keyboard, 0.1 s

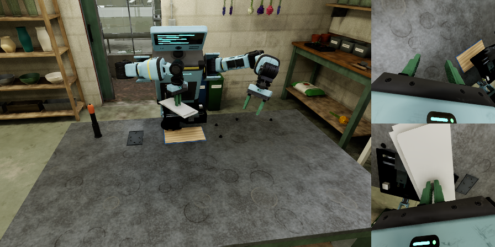R -45 569 1101, 0 100 0, -77 0 -64, 7. L 340 545 983, -33 91 -24, -79 -13 60, 62. Base. Camera 1593, 0 54 84, 100 0 0

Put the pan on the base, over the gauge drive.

R> d4 f1 w10 q8 x7
